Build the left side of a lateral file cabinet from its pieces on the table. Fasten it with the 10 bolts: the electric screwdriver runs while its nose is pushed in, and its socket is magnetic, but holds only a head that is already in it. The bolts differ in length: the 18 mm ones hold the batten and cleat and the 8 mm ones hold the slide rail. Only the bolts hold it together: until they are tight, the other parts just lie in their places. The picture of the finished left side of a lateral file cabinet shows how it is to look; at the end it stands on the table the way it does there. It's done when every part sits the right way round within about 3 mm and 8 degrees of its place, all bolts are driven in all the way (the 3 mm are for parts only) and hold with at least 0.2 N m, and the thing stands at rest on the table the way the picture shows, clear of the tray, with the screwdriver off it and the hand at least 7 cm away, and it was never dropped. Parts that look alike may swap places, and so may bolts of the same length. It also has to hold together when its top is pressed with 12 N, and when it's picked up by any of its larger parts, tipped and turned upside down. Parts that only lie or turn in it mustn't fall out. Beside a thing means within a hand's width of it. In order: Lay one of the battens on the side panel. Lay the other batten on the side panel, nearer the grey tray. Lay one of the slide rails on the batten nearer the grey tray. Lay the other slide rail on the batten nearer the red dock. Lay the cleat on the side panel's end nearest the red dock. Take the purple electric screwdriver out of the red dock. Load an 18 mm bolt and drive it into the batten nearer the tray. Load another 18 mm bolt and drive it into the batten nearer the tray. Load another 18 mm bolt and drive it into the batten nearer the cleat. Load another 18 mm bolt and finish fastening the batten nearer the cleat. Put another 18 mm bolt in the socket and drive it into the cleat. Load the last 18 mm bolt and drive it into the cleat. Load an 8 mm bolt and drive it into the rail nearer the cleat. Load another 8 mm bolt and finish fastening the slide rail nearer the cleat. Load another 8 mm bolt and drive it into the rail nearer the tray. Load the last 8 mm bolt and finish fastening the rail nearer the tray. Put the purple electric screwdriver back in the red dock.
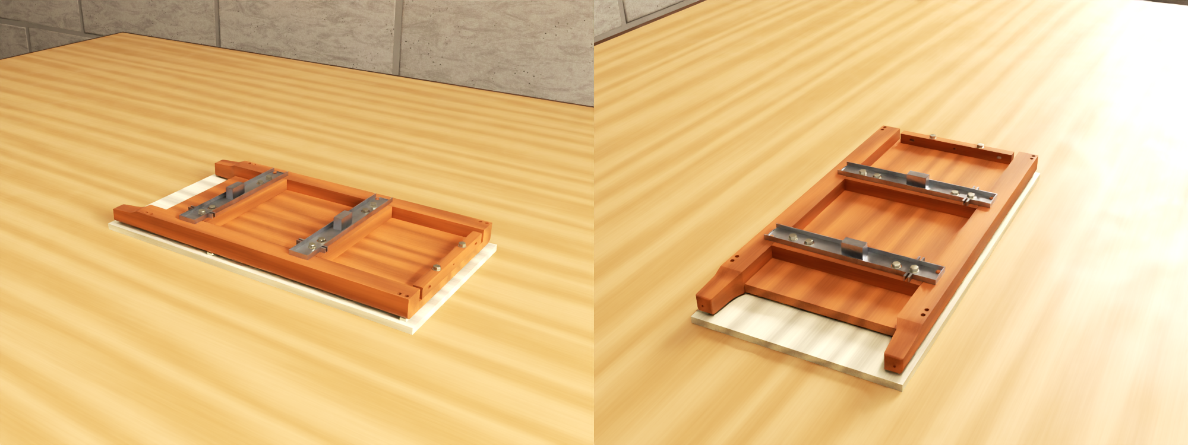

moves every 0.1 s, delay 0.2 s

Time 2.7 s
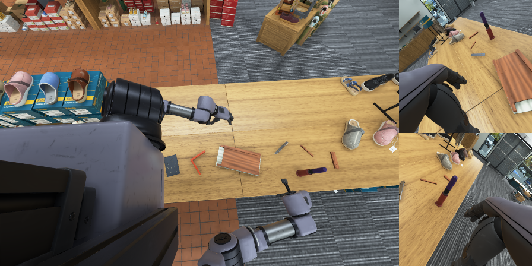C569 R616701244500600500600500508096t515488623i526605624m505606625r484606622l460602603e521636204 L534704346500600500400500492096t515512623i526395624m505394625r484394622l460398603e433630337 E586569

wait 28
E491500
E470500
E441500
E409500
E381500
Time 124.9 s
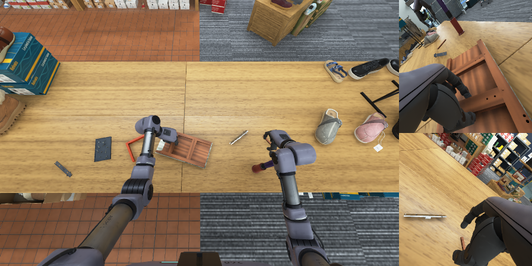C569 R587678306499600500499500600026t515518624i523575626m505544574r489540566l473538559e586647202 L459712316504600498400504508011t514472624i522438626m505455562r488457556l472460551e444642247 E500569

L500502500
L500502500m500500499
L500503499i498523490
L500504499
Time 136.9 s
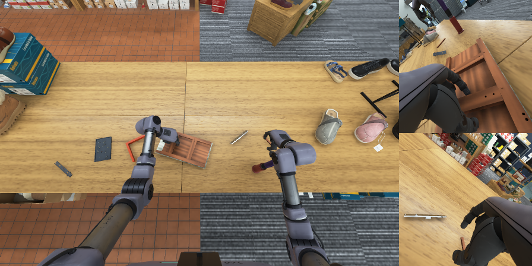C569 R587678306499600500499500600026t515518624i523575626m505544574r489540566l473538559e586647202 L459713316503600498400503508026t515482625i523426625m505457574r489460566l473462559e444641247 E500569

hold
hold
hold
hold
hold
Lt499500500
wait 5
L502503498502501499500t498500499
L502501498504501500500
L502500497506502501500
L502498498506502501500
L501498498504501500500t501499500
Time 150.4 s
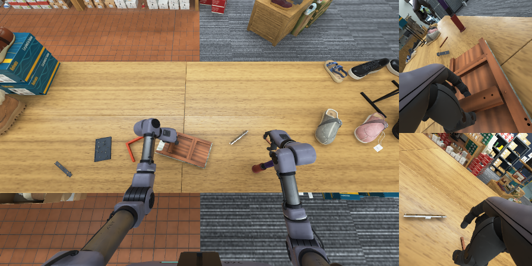C569 R587678306499600500499500600026t515518624i523575626m505544574r489540566l473538559e586647202 L459709316501600506400501505013t515473624i522435625m505455563r488457556l472460551e445645240 E500569

L500504499
L500502499
L500501499
L500501499
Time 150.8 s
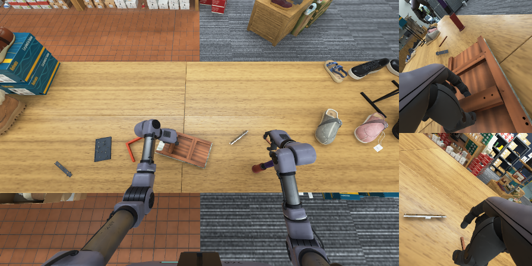C569 R587678306500600500499500600026t515518624i523575626m505544574r489540566l473538559e586647202 L459711316501600506400501505013t515473624i522435625m505455563r488457556l472460551e445645240 E500569

L500500499
L499500499
L499501499
hold
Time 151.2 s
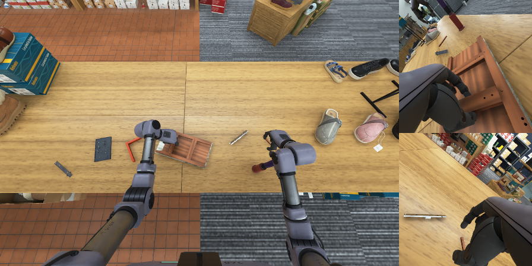C569 R587678306499600500499500600026t515518624i523575626m505544574r489540566l473538559e586647202 L459712315501600507400501505013t515473624i522435625m505455563r488457556l472460551e445645240 E500569

hold
hold
hold
Lt503490498i499511497
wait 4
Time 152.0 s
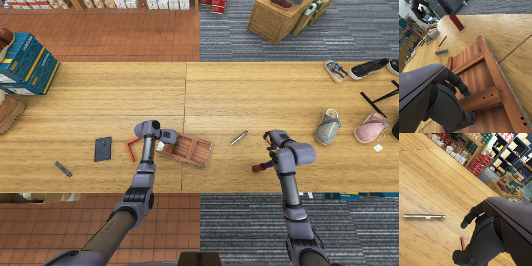C569 R587678306500600500499500600026t515518624i523575626m505544574r489540566l473538559e586647202 L459712315501600507400501505013t515472624i522434625m505455563r488457556l472460551e445645240 E500569

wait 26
L500500499499500500500
L500501499498500501500
L500501500498500501500
L500501500498500501500
L500501500497500501500
L500501501497500501500
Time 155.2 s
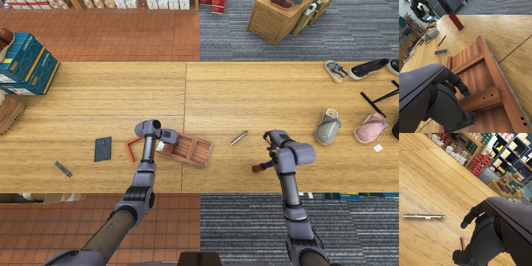C569 R587678306500600500499500600026t515518624i523575626m505544574r489540566l473538559e586647202 L459712315501600505400500505013t515472624i522434625m505455563r488457556l472460551e445645241 E500569

hold
L500502500499500500500
L500503500499500500500
hold
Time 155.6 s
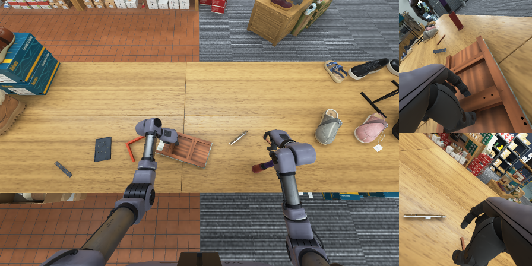C569 R587678306500600500499500600026t515518624i523575626m505544574r489540566l473538559e586647202 L459712315499600501400499505013t515473624i522434625m505455563r488457556l472460551e445644243 E500569

L500501500
L500502500
hold
hold
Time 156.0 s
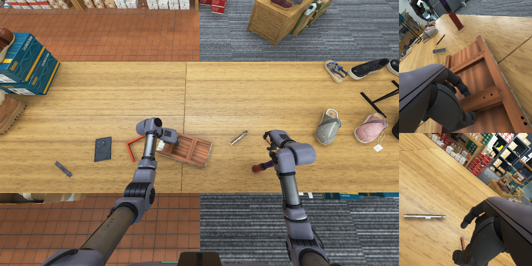C569 R587678306499600500499500600026t515518624i523575626m505544574r489540566l473538559e586647202 L459713315499600500400499505013t515473624i522434625m505455563r488457556l472460551e445643244 E500569

hold
hold
hold
hold
hold
hold
hold
hold
Lt502490498
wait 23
Lt501490498
L500501500t501491498i499510497
Lt501496499i500504499
L500500500t501500500i500499500
L500499500t500501500
Li500499500
L500500500t500501500
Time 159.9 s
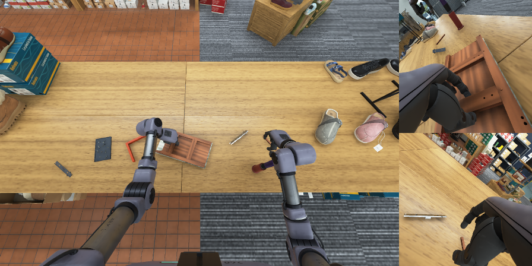C569 R587678306499600500499500600026t515518624i523575626m505544574r489540566l473538559e586647202 L459714315499600500400499505014t515474624i522434625m505455563r488457556l472460551e445643244 E500569

Lt500502500i500498500
Lt500507500i500494500m500501502r500501502l500501501
Lt500507500i500492500m500501505r500501505l500501504
Li500495500m500502507r500501506l500501504
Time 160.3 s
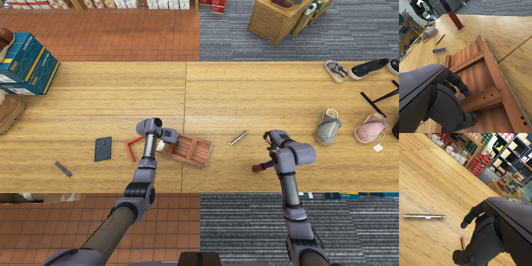C569 R587678306499600500499500600026t515518624i523575626m505544574r489540566l473538559e586647202 L459713315499600500400499505016t515475624i522432625m505455563r488457556l472460551e445643244 E500569

Lt500502500m500501507r500501505l500501505
Lm500500506r500501505l500501504
Lr500501504l500501504
Lm500500503
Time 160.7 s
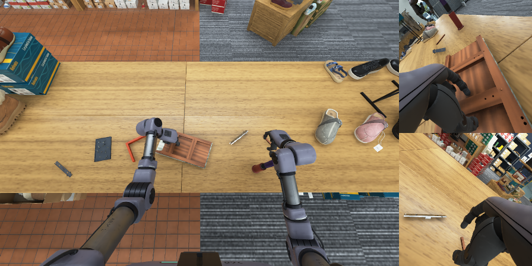C569 R587678306499600500499500600026t515518624i523575626m505544574r489540566l473538559e586647202 L459713315499600500400499505025t515482624i523425625m505457570r488459561l473461555e445643244 E500569

hold
Lm500500501r500500501
hold
hold
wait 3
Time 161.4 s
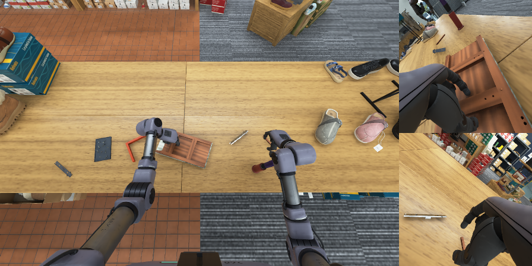C569 R587678306499600500499500600026t515518624i523575626m505544574r489540566l473538559e586647202 L459713315499600500400499505026t515482624i523425625m505457574r489460566l473462559e445643244 E500569

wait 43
L500497500
L500488500
L500480500
L500476500
L500478500
L500486500
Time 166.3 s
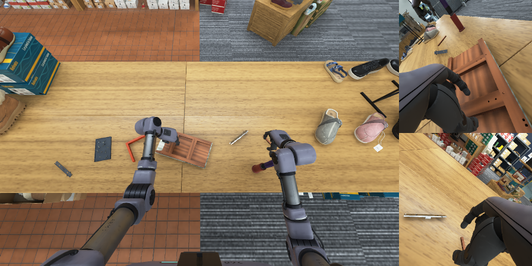C569 R587678306499600500499500600026t515518624i523575626m505544574r489540566l473538559e586647202 L459709315499600501400499505026t515482624i523425625m505457574r489460566l473462559e446644243 E500569

L500495500
hold
hold
L500500500
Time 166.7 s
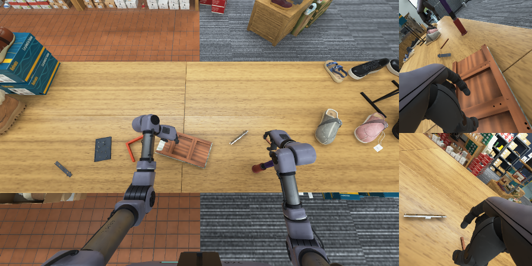C569 R587678306499600500499500600026t515518624i523575626m505544574r489540566l473538559e586647202 L459702315499600501400499505026t515482624i523425625m505457574r489460566l473462559e446644242 E500569

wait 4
Lt500503500i500496501
Lt500512501i501486502
Lt500522501i502476501
Lt501523499i502476498
Lt501519497i502484497
hold
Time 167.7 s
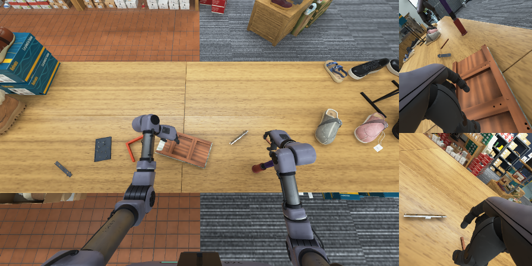C569 R587678306499600500499500600026t515518624i523575626m505544574r489540566l473538559e586647202 L459702315499600500400499505044t515493626i524411628m505457574r489460566l473462559e446644242 E500569

hold
hold
hold
hold
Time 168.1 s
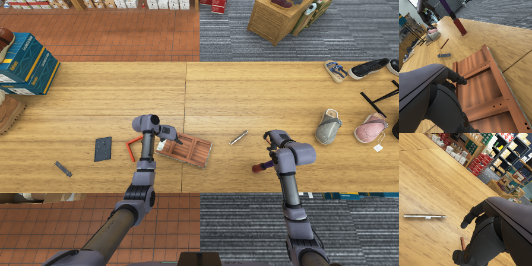C569 R587678306499600500499500600026t515518624i523575626m505544574r489540566l473538559e586647202 L459702315499600500400499505071t515512623i526395625m505457574r489460566l473462559e446644242 E500569

hold
L499500500500498500500t500492502i500502501
L496500498500492500500t499489501i499506501
L490500496500485500500t499487501i499509501
L479501492500479499500t500488497i499510500
L469500489500475499500t500489491i499510499
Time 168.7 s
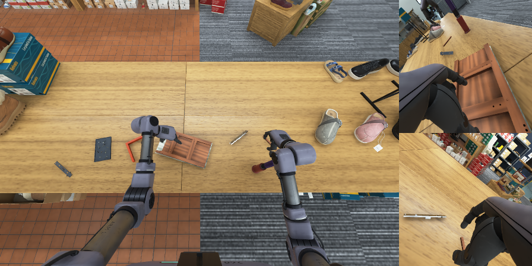C569 R587678306499600500499500600026t515518624i523575626m505544574r489540566l473538559e586647202 L458702315499600500400499497060t515503624i525400626m505457574r489460566l473462559e445645240 E500569

L462500487500474500500t500489487i499510494
L457501486500473500500t500490487i499510490
L455501485501473499500t500496493i499509487
L453501483501473499500t500496496i499509489
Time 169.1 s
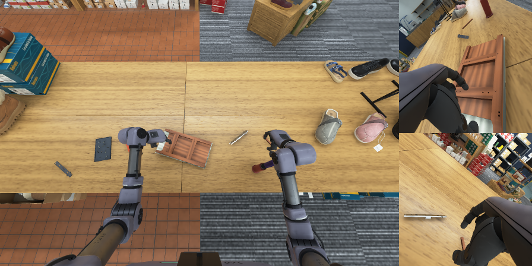C569 R587678306499600500499500600026t515518624i523575626m505544574r489540566l473538559e586647202 L444702310500600500408500460037t515488614i524414622m505457574r489460566l473462559e435649227 E500569

L452501482500474500500t500497499i500504494
L450501482500473500500t500501500i500500499
L450501483501474500500t500499500i500501500
L450501482501474500500t500499500i500502500
